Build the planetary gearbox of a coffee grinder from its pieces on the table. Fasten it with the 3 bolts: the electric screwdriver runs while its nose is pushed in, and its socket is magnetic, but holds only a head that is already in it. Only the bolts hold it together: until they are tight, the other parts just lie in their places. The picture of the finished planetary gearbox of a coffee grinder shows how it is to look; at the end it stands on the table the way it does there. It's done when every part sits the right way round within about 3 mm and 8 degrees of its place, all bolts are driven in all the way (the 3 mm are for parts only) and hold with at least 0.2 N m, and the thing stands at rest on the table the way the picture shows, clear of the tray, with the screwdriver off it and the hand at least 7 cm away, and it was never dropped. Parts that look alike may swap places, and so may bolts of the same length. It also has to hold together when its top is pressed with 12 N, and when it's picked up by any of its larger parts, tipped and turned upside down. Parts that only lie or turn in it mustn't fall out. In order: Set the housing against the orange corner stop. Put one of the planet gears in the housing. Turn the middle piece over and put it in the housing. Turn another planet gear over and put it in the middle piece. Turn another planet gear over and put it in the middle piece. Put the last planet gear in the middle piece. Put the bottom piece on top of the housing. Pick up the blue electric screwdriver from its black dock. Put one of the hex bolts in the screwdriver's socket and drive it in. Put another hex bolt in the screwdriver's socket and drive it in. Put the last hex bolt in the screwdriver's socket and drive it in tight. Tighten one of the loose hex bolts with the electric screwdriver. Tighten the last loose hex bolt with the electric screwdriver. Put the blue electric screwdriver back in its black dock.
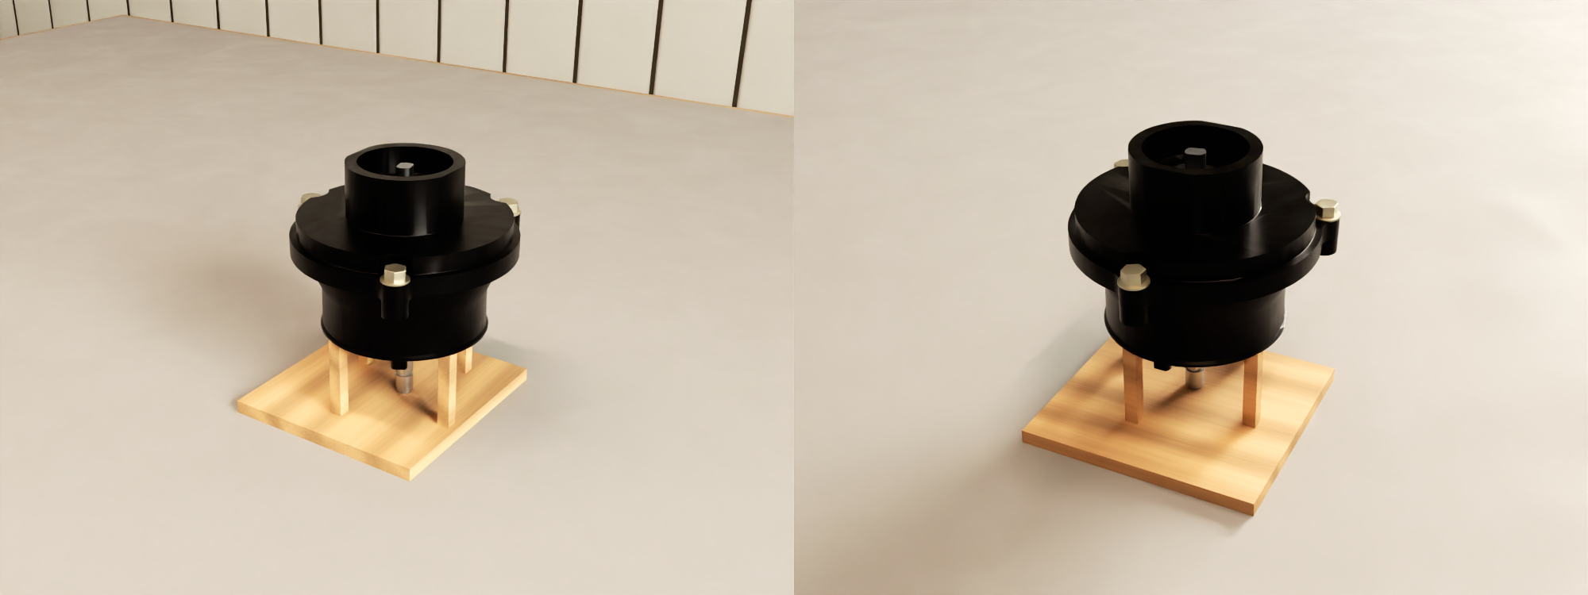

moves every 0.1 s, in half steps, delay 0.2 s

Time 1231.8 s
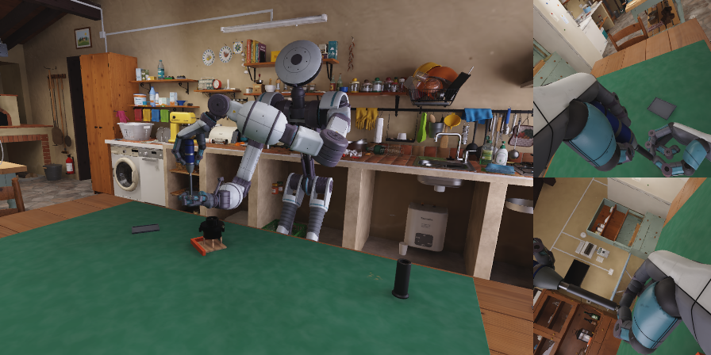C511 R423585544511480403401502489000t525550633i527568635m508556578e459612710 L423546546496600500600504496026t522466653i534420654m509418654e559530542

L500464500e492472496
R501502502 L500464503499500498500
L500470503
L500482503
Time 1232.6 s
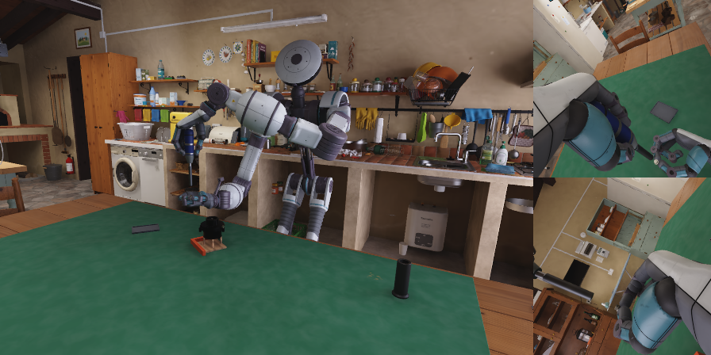C511 R423586545511480403401502489000t525550633i527568635m508556578e459612710 L423536547496600500600504496026t522466653i534420654m509418654e557524541

L500496500
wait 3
Lt501472491
hold
hold
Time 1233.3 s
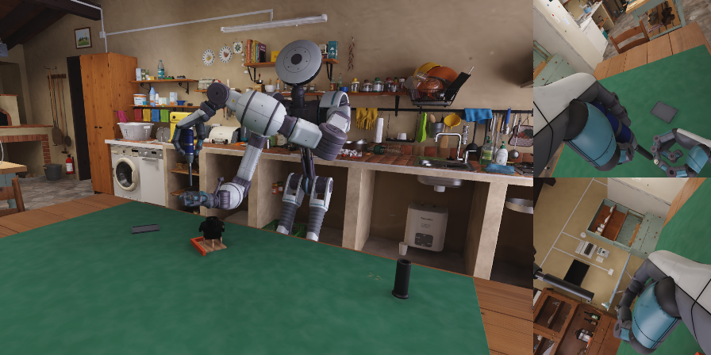C511 R423585544511480403401502489000t525550633i527568635m508556578e459611710 L423536546496600500600504496026t522466653i534420654m509418654e557524541

hold
hold
Lt502472491
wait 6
Li497512496
hold
hold
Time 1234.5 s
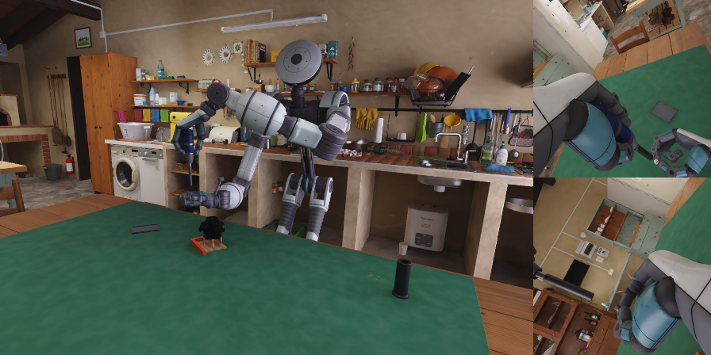C511 R423585544511480403401502489000t525550633i527568635m508556578e459611710 L423536546496600500600504496026t521466653i534420654m509418654e557524541

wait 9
Li498511497
L501502502
L502506499
L502508499
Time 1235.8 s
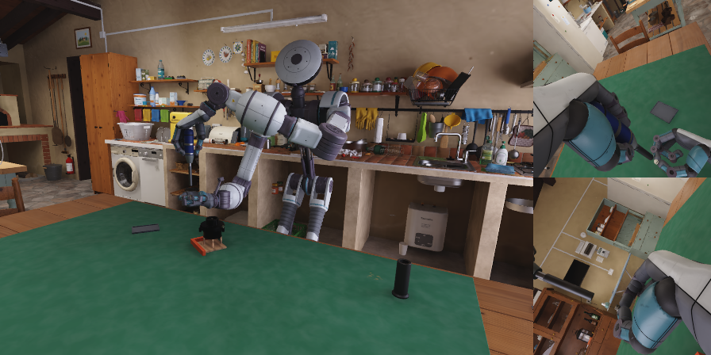C511 R423585544511480403401502489000t525550633i527568635m508556578e459611710 L423536546496600500600504496026t521466653i533420654m509418654e557524541

L500508500
L500510500
L501510502
L503508500
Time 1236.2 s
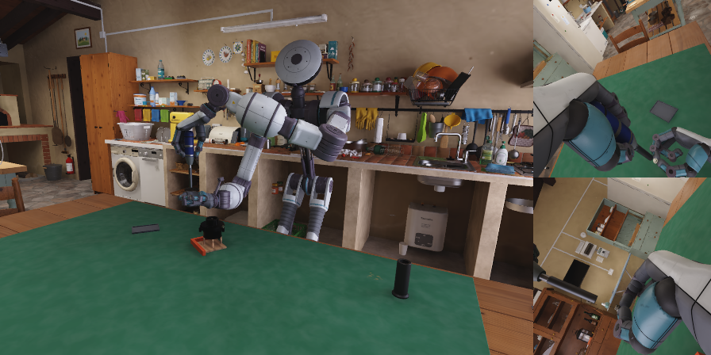C511 R423585544511480403401502489000t525550633i527568635m508556578e459611710 L423538546496600500600504496026t521466653i533420654m509418654e557525541

L502508499
L502508499
L500510500
L500508500
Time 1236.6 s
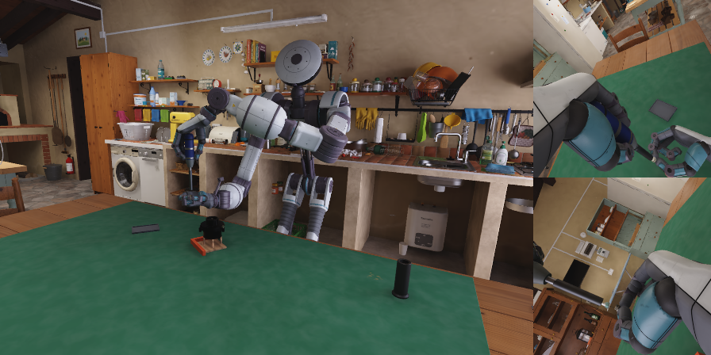C511 R423585544511480403401502489000t525550633i527568635m508556578e459611710 L423541546496600500600504496026t521466653i533420654m509418654e558526541

L501508502
L501508502
L500508500
R500498500 L499506498
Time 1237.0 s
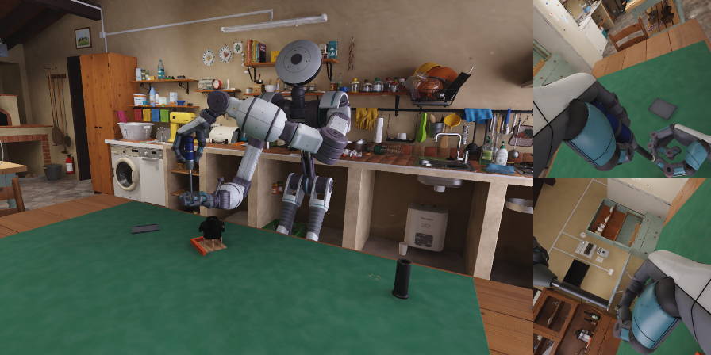C511 R423585544511480403401502489000t525550633i527568635m508556578e459611710 L423543546496600500600504496027t521466653i533420654m509418654e558528542

hold
L497502500
hold
L500500500
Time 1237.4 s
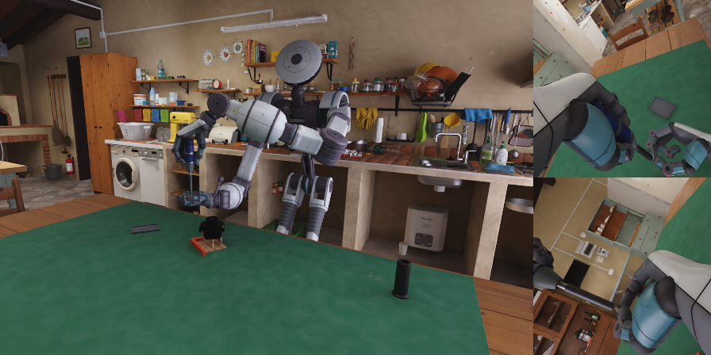C511 R423585544511480403401502489000t525550633i527568635m508556578e459611710 L423545546496600500600504496027t521466653i533420654m509418654e558529542

L500500500
hold
L500500500
L500500500
